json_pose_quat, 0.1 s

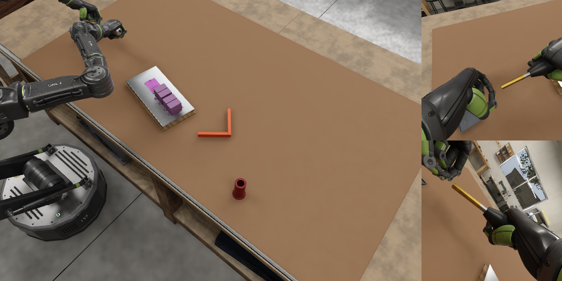R 617 -126 889, 42 -22 -88, 90 25 36, 0, tips 36 63 103, 20 35 72, 6 35 72, -9 30 68, -20 29 66. L 588 33 883, -25 -47 -84, -97 7 25, 0, tips 18 -39 105, 20 -52 107, 6 -45 63, -10 -43 56, -22 -42 50. Base. Camera -36 -1171 1863, 42 35 -84, 64 -77 0
{"right": {"position": [0.617, -0.126, 0.889], "rotation": [0.239, 0.610, 0.754, 0.046], "gripper": 0.000, "thumb": [0.036, 0.063, 0.103], "index": [0.020, 0.035, 0.072], "middle": [0.006, 0.035, 0.072], "ring": [-0.009, 0.030, 0.068], "little": [-0.020, 0.029, 0.066]}, "left": {"position": [0.588, 0.033, 0.883], "rotation": [0.268, 0.679, -0.679, 0.082], "gripper": 0.000, "thumb": [0.018, -0.039, 0.105], "index": [0.020, -0.052, 0.107], "middle": [0.006, -0.045, 0.063], "ring": [-0.010, -0.043, 0.056], "little": [-0.022, -0.042, 0.050]}, "base": [0.000, 0.000, 0.000]}

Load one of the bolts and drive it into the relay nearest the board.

{"right": {"position": [0.616, -0.125, 0.891], "rotation": [0.238, 0.609, 0.755, 0.047], "thumb": [0.034, 0.074, 0.097], "index": [0.021, 0.043, 0.054], "middle": [0.006, 0.041, 0.050], "ring": [-0.010, 0.039, 0.046], "little": [-0.022, 0.039, 0.048]}, "left": {"rotation": [0.268, 0.678, -0.680, 0.082], "thumb": [0.019, -0.043, 0.104], "index": [0.020, -0.048, 0.105], "middle": [0.007, -0.045, 0.063], "ring": [-0.010, -0.042, 0.056], "little": [-0.021, -0.042, 0.051]}}
